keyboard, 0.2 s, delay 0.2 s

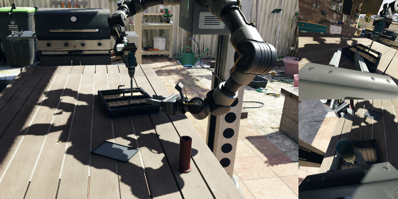R -84 329 1418, 37 64 -67, -88 1 -48, 36. L 19 412 1139, -85 2 53, 53 -1 85, 40. Base. Camera 543, 1 34 94, 100 -2 0

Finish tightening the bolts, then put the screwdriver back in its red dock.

R> d1 f11 s1 x10
